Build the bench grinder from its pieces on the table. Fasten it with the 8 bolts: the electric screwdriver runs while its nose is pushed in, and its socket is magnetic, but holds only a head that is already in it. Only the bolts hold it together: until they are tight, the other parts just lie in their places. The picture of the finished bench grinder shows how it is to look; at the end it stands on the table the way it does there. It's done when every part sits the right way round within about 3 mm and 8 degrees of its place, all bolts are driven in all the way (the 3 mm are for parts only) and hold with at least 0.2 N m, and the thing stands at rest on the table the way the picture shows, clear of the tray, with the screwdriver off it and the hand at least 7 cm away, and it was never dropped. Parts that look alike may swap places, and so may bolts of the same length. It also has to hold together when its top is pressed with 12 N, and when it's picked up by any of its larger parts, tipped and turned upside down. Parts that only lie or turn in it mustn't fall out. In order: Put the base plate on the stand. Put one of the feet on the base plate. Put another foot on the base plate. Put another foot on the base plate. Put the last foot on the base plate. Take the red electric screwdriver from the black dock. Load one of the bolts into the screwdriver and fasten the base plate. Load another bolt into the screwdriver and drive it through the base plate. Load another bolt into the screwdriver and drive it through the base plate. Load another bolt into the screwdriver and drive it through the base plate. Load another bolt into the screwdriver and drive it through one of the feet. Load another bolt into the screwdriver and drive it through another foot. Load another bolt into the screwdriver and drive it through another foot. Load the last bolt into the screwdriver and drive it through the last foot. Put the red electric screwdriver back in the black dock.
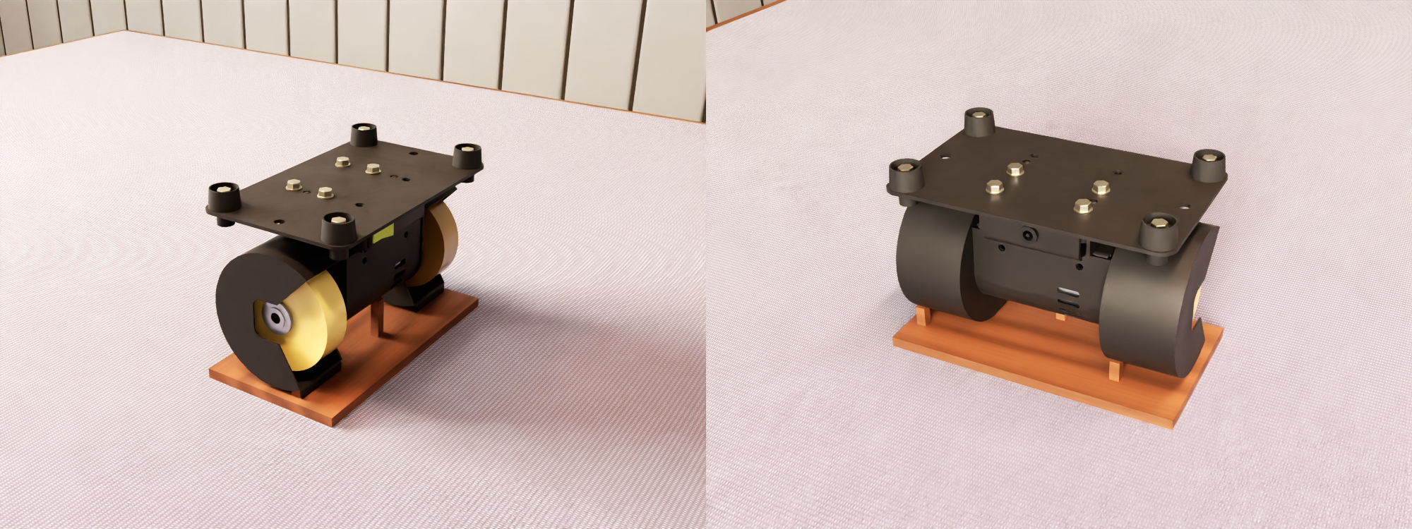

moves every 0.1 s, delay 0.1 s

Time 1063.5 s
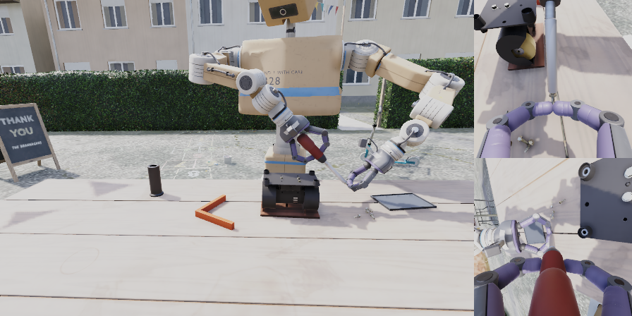C516 R563556433567573487430569520023t500480630i500519630e472488475 L584579427431572508516505599000t500508627i500493628e667508461

R500499501494494501500
R500498501498498501500
R499499502504504499500
R499499501507508498500
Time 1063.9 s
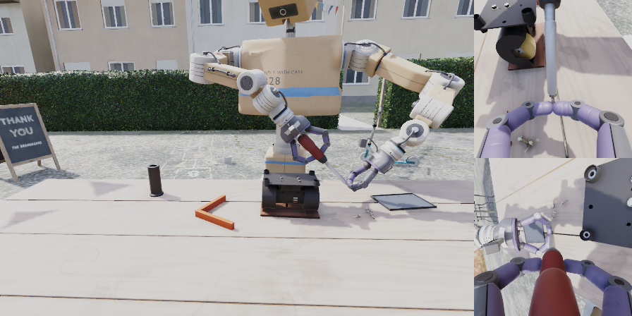C516 R563556433568572487430569517023t500480630i500519630e472488475 L584579427431572508516505599000t500508627i500493628e667508460

R499499501508508498500
R499498501504504499500
R499498501499499501500
R499497502496496501500
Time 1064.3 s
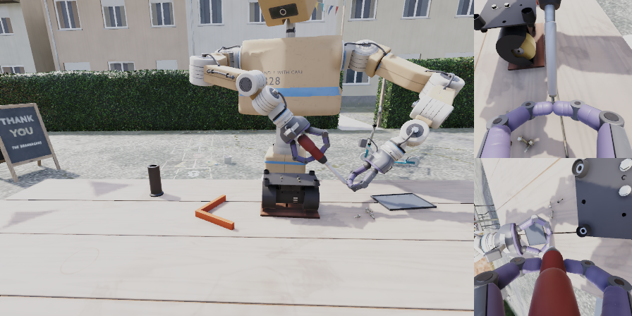C516 R563556432568572487432569525023t500480630i500519630e472489475 L584579427431572508516505599000t500508627i500493628e667508461

R499497502496496501500
R499497502
R499498502499499500500
hold
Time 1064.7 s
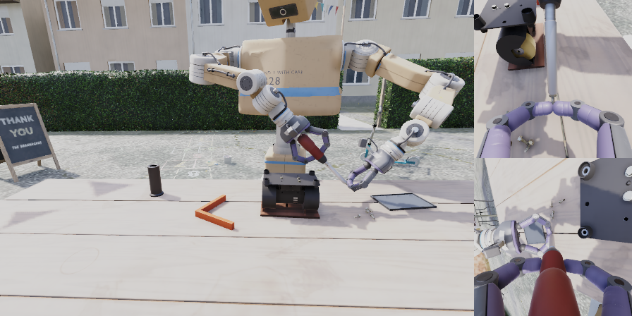C516 R563556433568572487430569520023t500480630i500519630e472489475 L584579427431572508516505599000t500508627i500493628e667508461

hold
hold
hold
hold
hold
hold
hold
hold
hold
hold
hold
hold
hold
Lt500489490
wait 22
Li500513493
R499497502
R498496502
R498497501
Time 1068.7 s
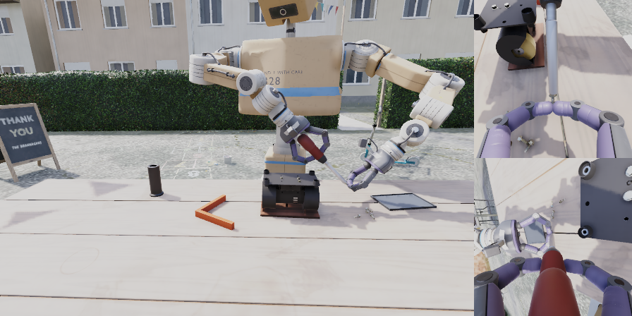C516 R563556433568572487430569520023t500480630i500519630e472489475 L584579427431572508516505599000t500507627i500493628e667508461

R500498501
R501499501
hold
R500499501497498501500
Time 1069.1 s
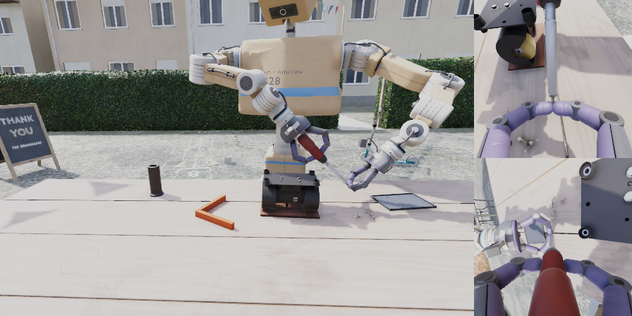C516 R563556432568572487430569520023t500480630i500519630e472489475 L584579427431572508516505599000t500507627i500493628e667508461

R500499501494495501500
R500499501497497500500
R499499501503503499500
R499498501507507499500
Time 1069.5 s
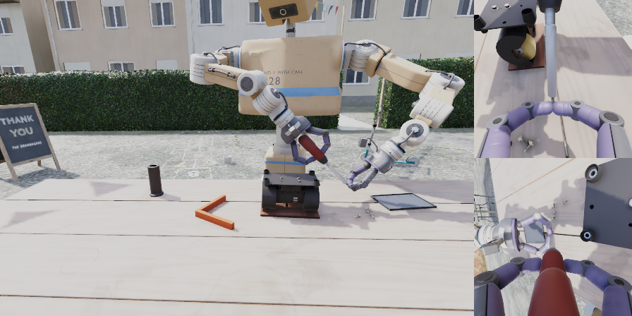C516 R563557432568572486430569517023t500479630i500519630e473489475 L584579427431572508516505599000t500507627i500493628e667508460

R498498501508508499500
hold
R499498502499500500500
R499497502497497500500
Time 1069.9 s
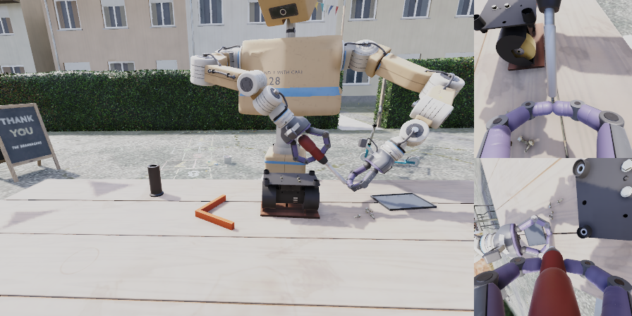C516 R563557432568572486432569525023t500480630i500519630e473490475 L584579427431572508516505599000t500507627i500493629e667508460

R498497502496496501500
R498497502497497501500
R499497502
hold
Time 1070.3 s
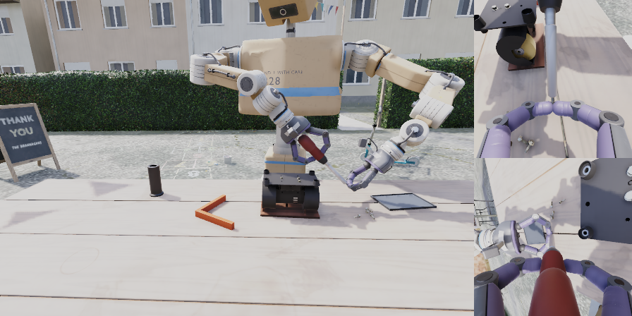C516 R563557432568572487430569520023t500479630i500519630e473489475 L584579427431572508516505599000t500507627i500493628e667508460

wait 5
R499498501
R500499501
hold
hold
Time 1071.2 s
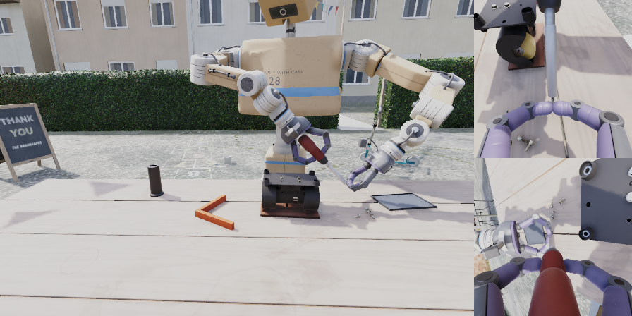C516 R563557432568572487430569520023t500480630i500519630e473489475 L584579427431572507516505599000t500507627i500493628e667508461

hold
Lt500491492i500511494
Lt500497497i500504498
Lt500501500i500499500
Lt500503500i500497500
Lt500505500i500495500
hold
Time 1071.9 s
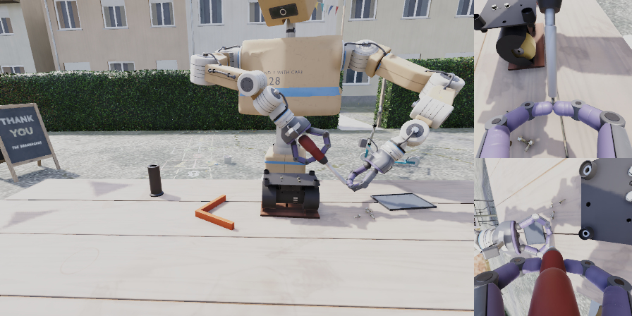C516 R563557432568572487430569520023t500480630i500519630e473489475 L584579427431572508516505599003t500510627i500491628e667508461

Lt500504501i500496501
Lt500503502i500497502
hold
Lt500501502
hold
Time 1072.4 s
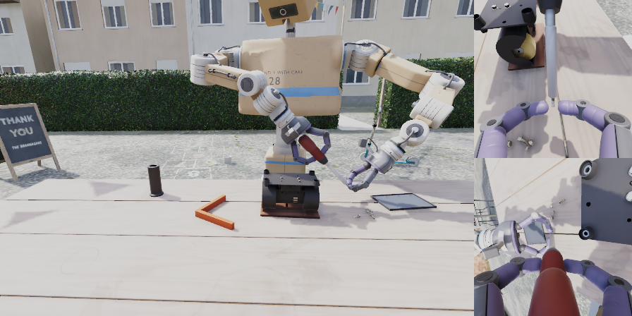C516 R563557432568572487430569520023t500480630i500519630e473489475 L584579427431572508516505599012t500515630i500486630e667508460

hold
Li500499500
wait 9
R498497502
R496496502
R493493502
R490490503
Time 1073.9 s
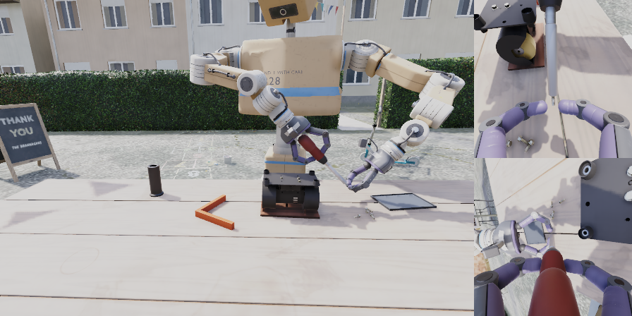C516 R563556433568572487430569520023t500480630i500519630e472488475 L584579427431572508516505599013t500515630i500485630e667508460

R489488503
R489487503
R491489503
R494492504
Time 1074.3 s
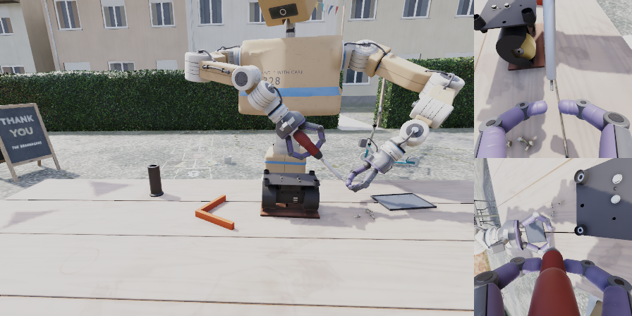C516 R558552433568572486430569520023t500480630i500519630e467486476 L584579427431572508516505599013t500515630i500485630e667508461

hold
R498497502
hold
hold
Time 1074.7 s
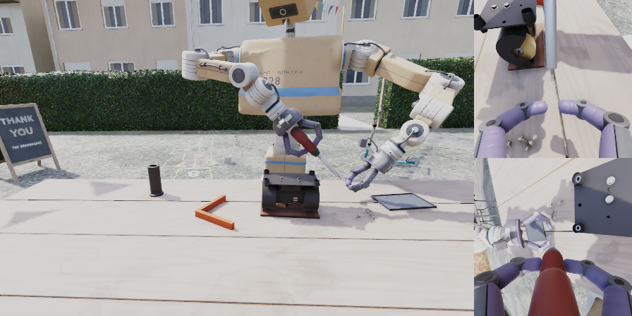C516 R557551434568572487430569520023t500480630i500519630e466485476 L584579427431572508516505599013t500515630i500485630e667508461

hold
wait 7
B500504505
B498516518
L501499501 B496530534
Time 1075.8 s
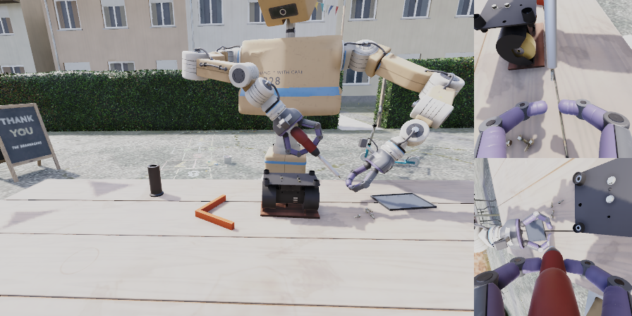C516 R559551434568572487430569519023t500480630i500519630e471485473 L587579427431572507515505599013t500515630i500485630e671508463

B495539546
B495542549
B496536542
B497524528
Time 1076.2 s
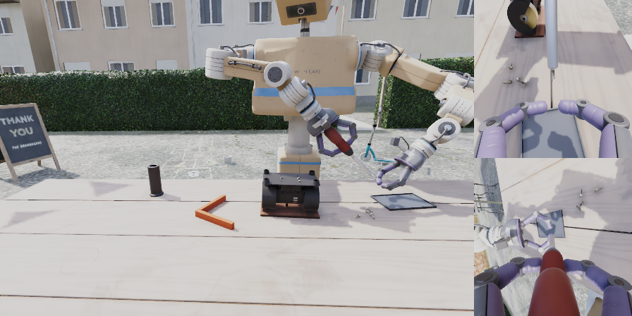C516 R591551433569573497428569510023t500479630i500519630e496485461 L618580430431572498502505600013t500515630i500485630e696508477

hold
hold
hold
hold
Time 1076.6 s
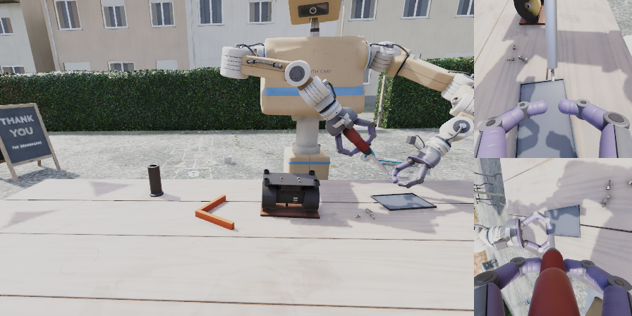C516 R596551434569572499428569507023t500480630i500519630e499485459 L624579432431572495499505600013t500515630i500485630e700508479

hold
hold
hold
R498498501
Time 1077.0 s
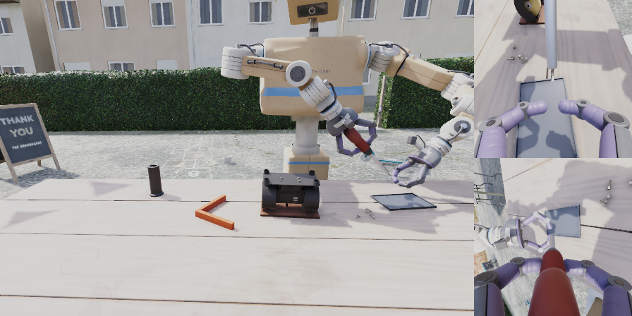C516 R597551434569573499428569507023t500480630i500519630e500485459 L625579432431572495499505600013t500515630i500485630e700508479

hold
hold
hold
hold
hold
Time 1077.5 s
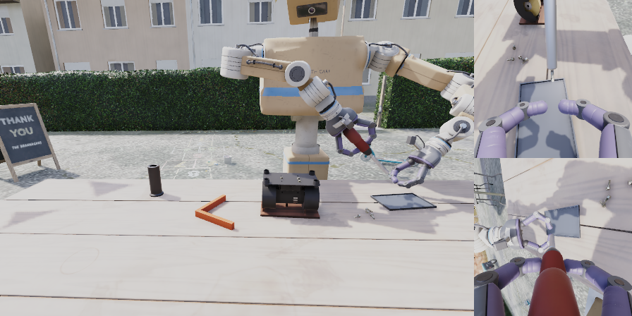C516 R597551434569572499428569507023t500480630i500519630e500485459 L625579431431572495499505600013t500515630i500485630e700508479

hold
hold
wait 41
R497496500
R493493499500500502500
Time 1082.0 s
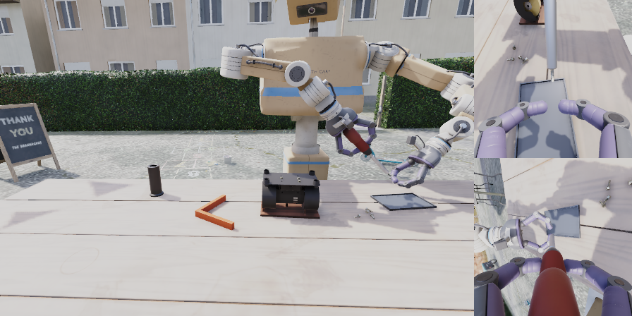C516 R597550434569572499428569507023t500480630i500519630e500485459 L625579431431572495499505600013t500515630i500485630e700508479

R486489497500500505500
R476484493500500508500
R467479490500500511500
R461475490501500514500
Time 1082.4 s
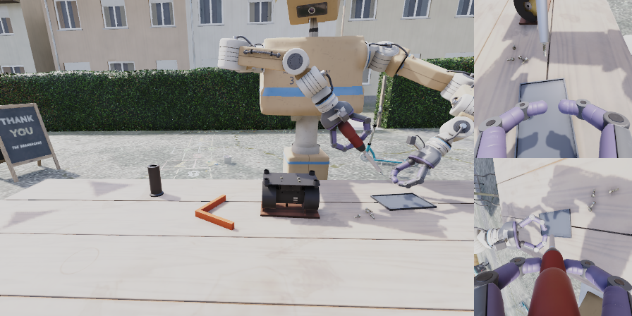C516 R587545430560580499420560508023t500480630i500519630e497476459 L625579431431572495499505600013t500515630i500485630e700508479

R459474489501500515500
R457475487501500515500
R457477487501499515500
R458475486501499516500
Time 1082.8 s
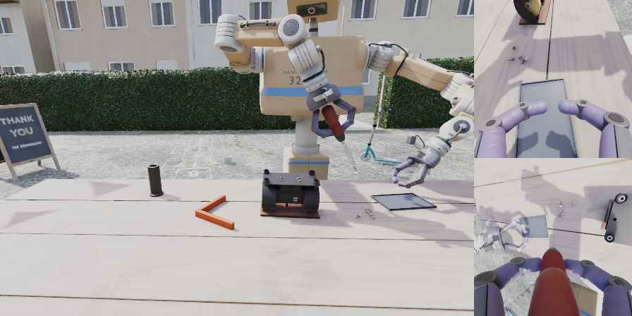C516 R568535425542591500409541508023t500479630i500519630e497461461 L625579431431572495499505600013t500515630i500485630e700508479

R458475486501500516500
R455476486500500516500
R453481488500500516500
R453488487500500516500
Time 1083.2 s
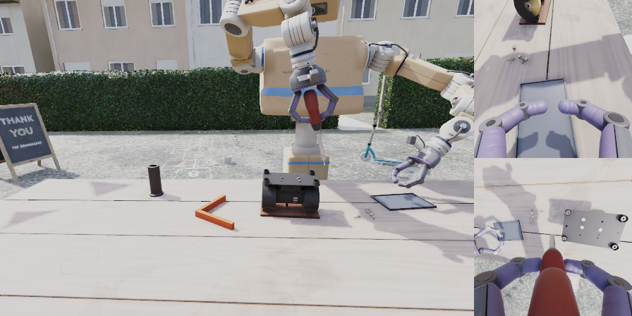C516 R549526419520598502402520508023t500479630i500519630e504449464 L625579431431572495499505600013t500515630i500485630e700508479

R455495487500500515500
R462505488500500513500t500514493
R471513491500500511500
R483518496500500508500
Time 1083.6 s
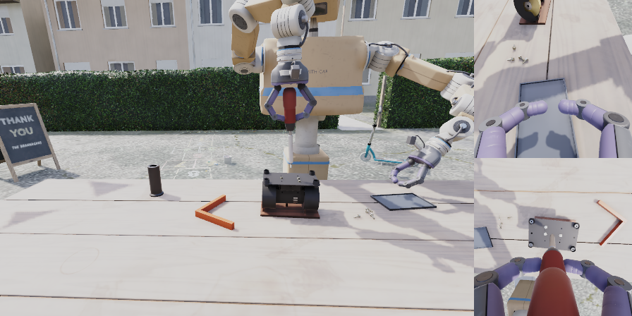C516 R532528414501600503400501508023t500479630i500519630e512449464 L625579431431572495499505600013t500515630i500485630e700508479

R492517500
R497511501500500502500
R498506502
hold
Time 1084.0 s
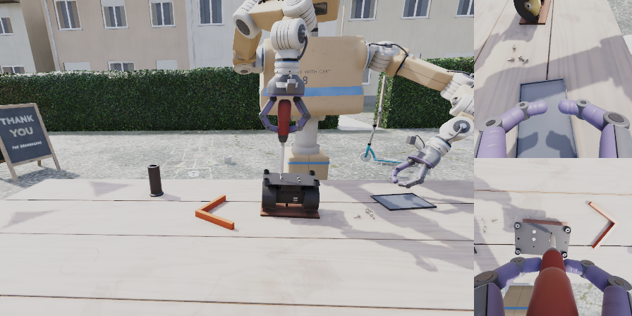C516 R530534413497600503400497508023t500479630i500519630e513453463 L625579431431572495499505600013t500515630i500485630e700508479

Rt500514492
hold
hold
hold
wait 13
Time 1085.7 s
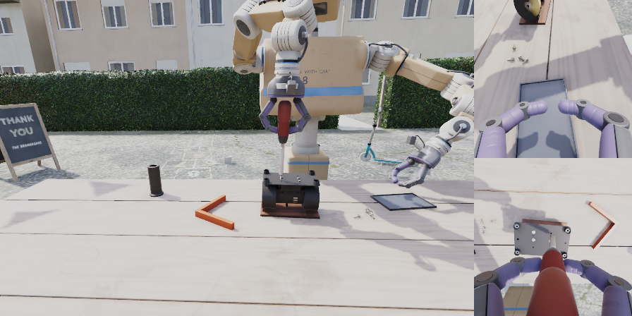C516 R530534413497600503400497508023t500479630i500519630e513453463 L625579431431572495499505600013t500515630i500485630e700508479

hold
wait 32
Ri500478487
hold
R500499502
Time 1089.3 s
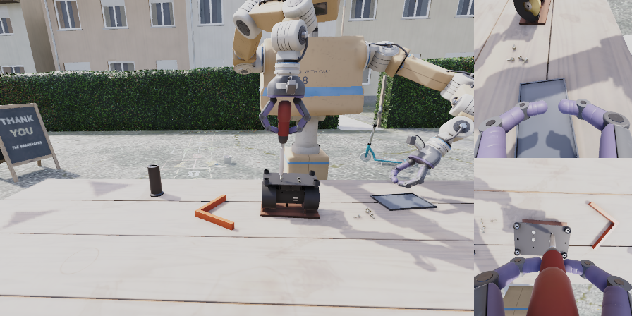C516 R530534413497600503400497508023t500479630i500519630e513453463 L625579431431572495499505600013t500515630i500485630e700508479

R501500501
R501501502
R500501503
R499501503
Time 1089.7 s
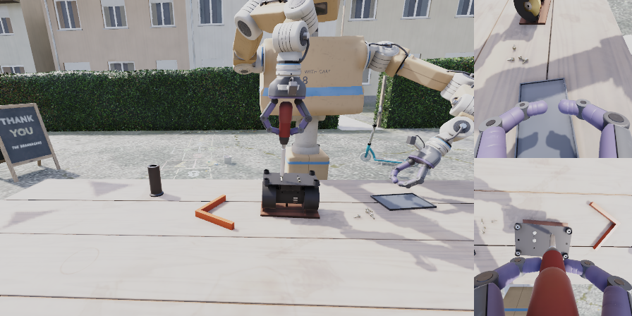C516 R531535413497600503400497508023t500479630i500519630e514454462 L625579431431572495499505600013t500515630i500485630e700508479

R499501502
R499501502
R499500503
R498499503
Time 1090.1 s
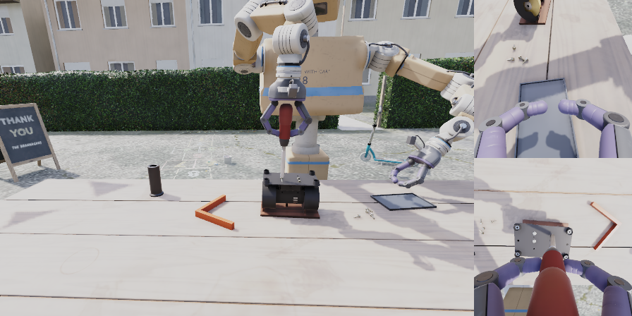C516 R531536413497600503400497508023t500479630i500519630e514454462 L625579431431572495499505600013t500515630i500485630e700508479

hold
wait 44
R499499503
R499502503t500514491
R498504503
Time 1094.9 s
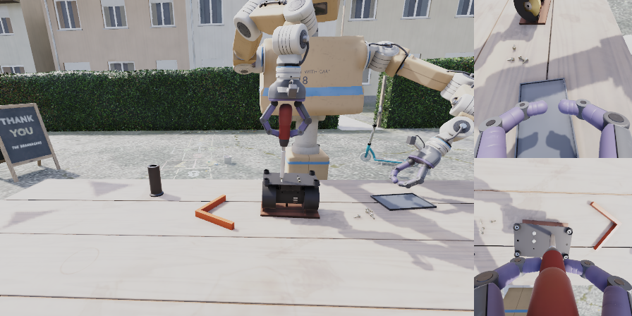C516 R531536413497600503400497508023t500479630i500519630e513455462 L625579431431572495499505600013t500515630i500485630e700508479

R498503503
hold
R499500502t500514492
R499501502
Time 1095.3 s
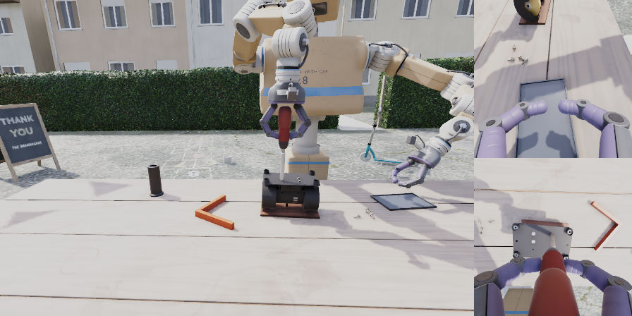C516 R531538413497600503400497508023t500480630i500519630e513455462 L625579432431572495499505600013t500515630i500485630e700508479

hold
R498501502
hold
hold
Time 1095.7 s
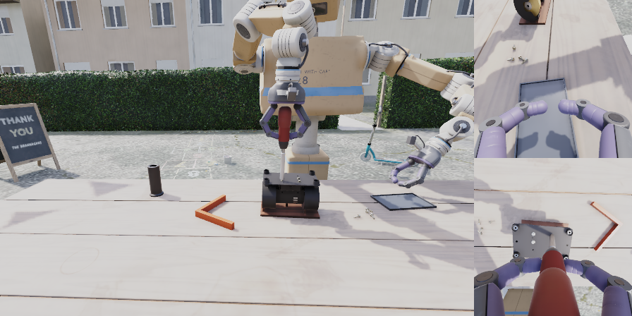C516 R531538413497600503400497508023t500480630i500519630e513455462 L625579431431572495499505600013t500515630i500485630e700508479

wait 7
R499501503
R499502503
hold
R499503502
hold
hold
R499504503i500478488
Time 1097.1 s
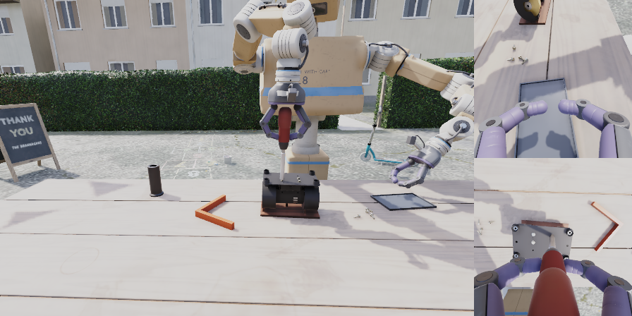C516 R531538412497600503400497508023t500480630i500519630e513456462 L625579432431572495499505600013t500515630i500485630e700508479

R499505503
R498505502
R498506502
R499506502
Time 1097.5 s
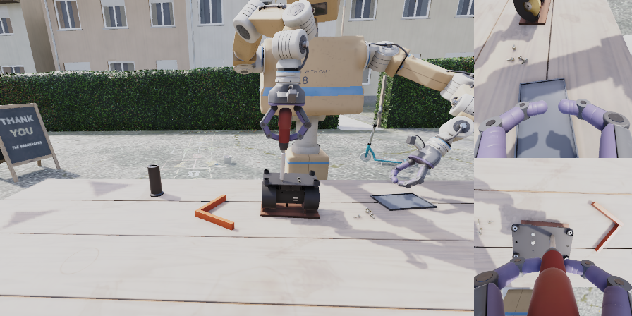C516 R531539412497600503400497508023t500479629i500519630e513456462 L625579432431572495499505600013t500515630i500485630e700508479

R499507502
R499508502
R499508503i500479489
R499508503
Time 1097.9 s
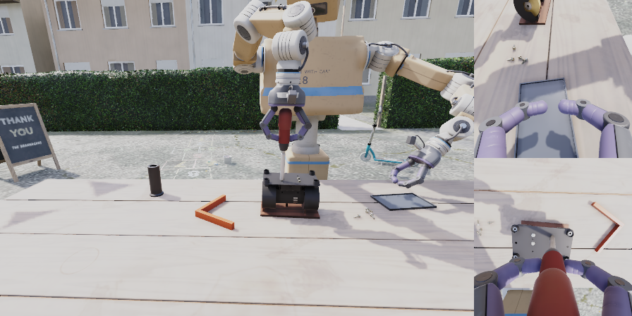C516 R531539412497600503400497508024t500479629i500519629e513457461 L625579432431572495499505600013t500515630i500485630e699508479

R498508503t500514494
R498508503
hold
R498508502
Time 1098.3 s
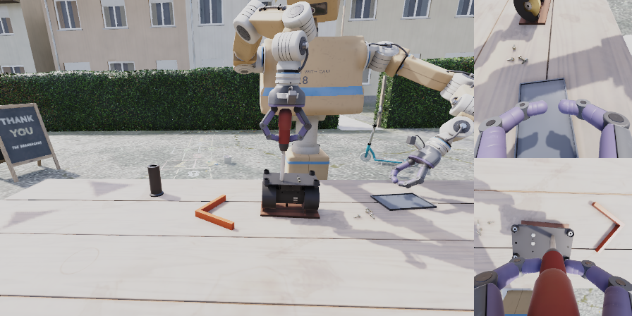C516 R531540412497600503400497508024t500479628i500520628e513457461 L625579432431572495499505600013t500515630i500485630e699508479

hold
hold
R499508503
hold
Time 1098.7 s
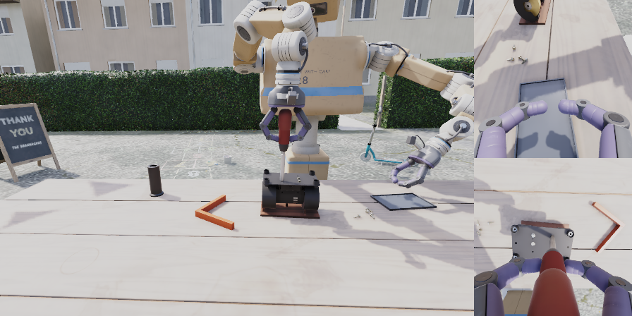C516 R531540412497600503400497508024t500479628i500519628e513457461 L625579432431572495499505600013t500515630i500485630e699508479

R499508503
R499509503
hold
hold
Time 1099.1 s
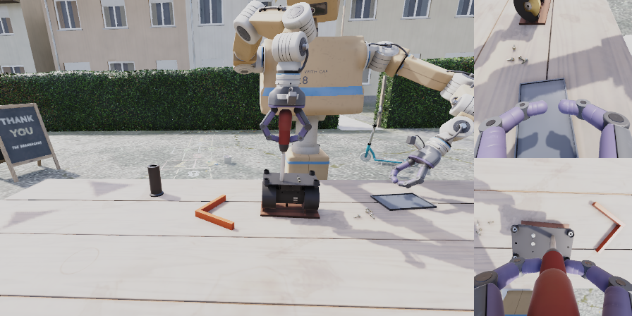C516 R531540412497600503400497508024t500480628i500520628e513457461 L625579432431572495499505600013t500515630i500485630e699508479

hold
R499509502
hold
hold
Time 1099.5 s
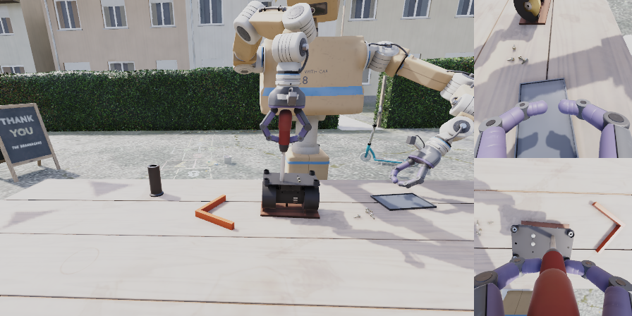C516 R531541412497600503400497508024t500480628i500520628e514457461 L625579432431572495499505600013t500515630i500485630e699508479

hold
hold
hold
hold
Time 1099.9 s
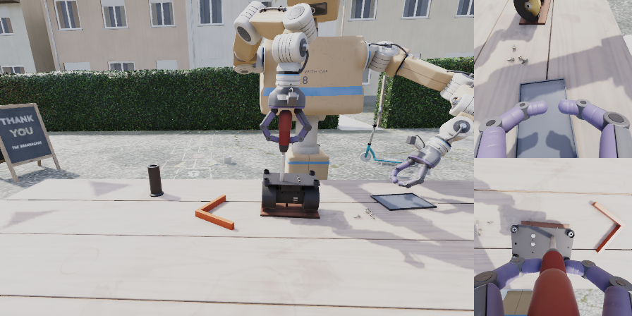C516 R531541412497600503400497508024t500480628i500520628e514457461 L625579432431572495499505600013t500515630i500485630e699508479

Ri500478489
hold
R499507503500500500500
hold
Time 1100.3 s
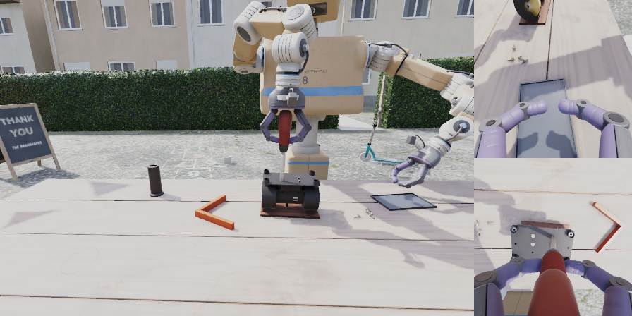C516 R531541412497600503400497508024t500480629i500520629e513457461 L625579432431572495499505600013t500515630i500485630e699508479

hold
hold
hold
hold
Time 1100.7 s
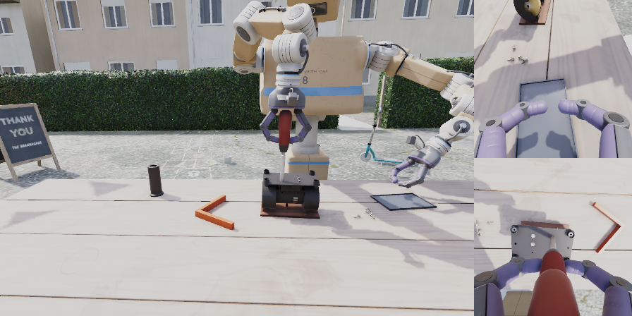C516 R531541412497600502400497508024t500480629i500520629e513457461 L625579432431572495499505600013t500515630i500485630e699508479

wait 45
R499504503
R499499503
R499490503
R498481504
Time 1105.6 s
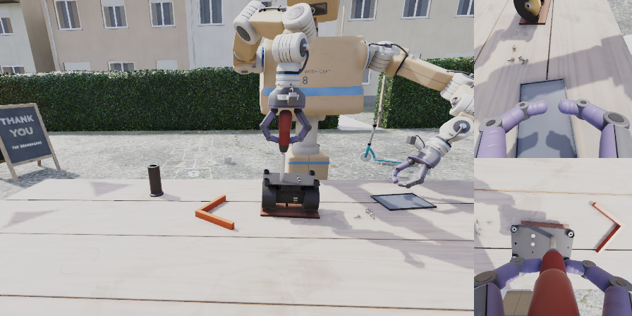C516 R531540412497600503400497508024t500480629i500520629e513456462 L625579431431572495499505600013t500515630i500485630e700508479

R498475503t500514492
R498474503
R498480503
R499488502
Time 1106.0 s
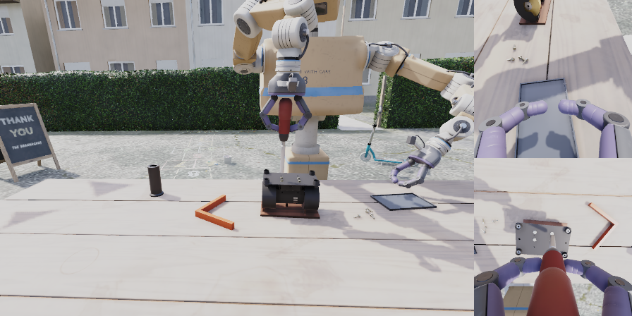C516 R531530413497600503400497508023t500480630i500519630e514451464 L625579431431572495499505600013t500515630i500485630e700508479

R499494502
hold
hold
hold
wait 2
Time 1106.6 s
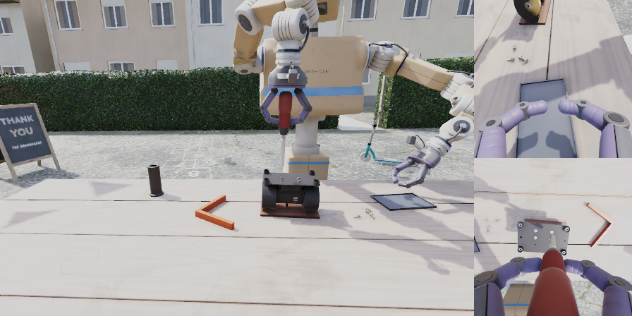C516 R531529412497600503400497508023t500480630i500519630e515450464 L625579431431572495499505600013t500515630i500485630e700508479

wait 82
B500499498
B501490488
B501476471
B502464456
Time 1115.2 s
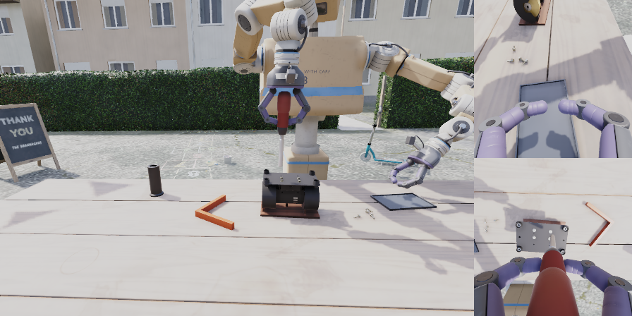C516 R526528414496600503401496510023t500480630i500519630e506450467 L620580430430572497501505600013t500515630i500485630e692508474

B502460450
B502461452
B502472465
B501486482
